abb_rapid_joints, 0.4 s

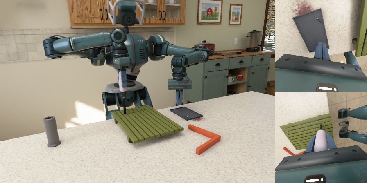R joints 97 44 -87 109 -83 96 -24, 425 -165 184, 0 0 -100, -100 0 0, 33. L joints 79 32 -87 97 -100 88 -143, 462 116 57, 0 0 -100, -47 -88 0, 2. Torso joints 315. Base. Camera 1165 -380 343, -90 35 -25, 37 93 -5
T_ROB_R: MoveAbsJ [96.6,44.0,-86.7,109.4,-83.0,95.8,-24.2], vmax, fine, tool0;
T_ROB_R: g_MoveTo 33.2;
T_ROB_L: MoveAbsJ [78.7,32.5,-86.8,97.3,-99.7,88.3,-143.0], vmax, fine, tool0;
T_ROB_L: g_MoveTo 1.7;
Set_torso [314.7];
Set_base [0.0,0.0,0.0];

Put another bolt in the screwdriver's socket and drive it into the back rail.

T_ROB_R: MoveAbsJ [96.1,44.1,-86.9,109.5,-83.3,95.3,-24.3], vmax, fine, tool0;
T_ROB_R: g_MoveTo 0.0;
T_ROB_L: MoveAbsJ [78.7,32.4,-86.8,97.2,-99.6,88.3,-143.1], vmax, fine, tool0;
T_ROB_L: g_MoveTo 0.0;
